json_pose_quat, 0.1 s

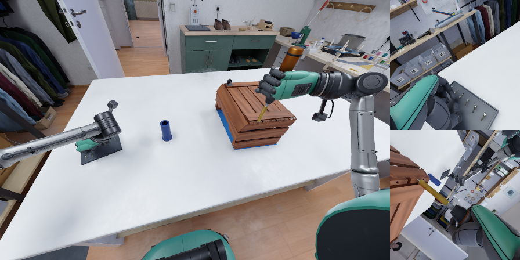R 500 -323 1049, 96 27 -12, -28 95 -15, 0, tips 34 64 102, 20 39 66, 6 37 67, -9 34 62, -22 32 59. L 560 273 783, 24 8 -97, -14 -98 -12, 1, tips 17 -35 107, 18 -59 108, 7 -44 74, -10 -40 66, -21 -39 59. Base. Head -14 37. Camera 162 -21 1243, 65 -19 -74, -23 -97 4
{"right": {"position": [0.500, -0.323, 1.049], "rotation": [0.662, -0.156, 0.732, 0.042], "gripper": 0.000, "thumb": [0.034, 0.064, 0.102], "index": [0.020, 0.039, 0.066], "middle": [0.006, 0.037, 0.067], "ring": [-0.009, 0.034, 0.062], "little": [-0.022, 0.032, 0.059]}, "left": {"position": [0.560, 0.273, 0.783], "rotation": [0.051, -0.989, 0.076, -0.116], "gripper": 0.001, "thumb": [0.017, -0.035, 0.107], "index": [0.018, -0.059, 0.108], "middle": [0.007, -0.044, 0.074], "ring": [-0.010, -0.040, 0.066], "little": [-0.021, -0.039, 0.059]}, "base": [0.000, 0.000, 0.000], "head": [-0.240, 0.652]}

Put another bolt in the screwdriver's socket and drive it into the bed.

{"right": {"position": [0.500, -0.325, 1.048], "rotation": [0.662, -0.153, 0.733, 0.043], "thumb": [0.034, 0.065, 0.102], "index": [0.021, 0.047, 0.057], "middle": [0.005, 0.047, 0.059], "ring": [-0.011, 0.043, 0.054], "little": [-0.021, 0.039, 0.048]}, "left": {"middle": [0.006, -0.044, 0.074], "ring": [-0.010, -0.040, 0.065]}}
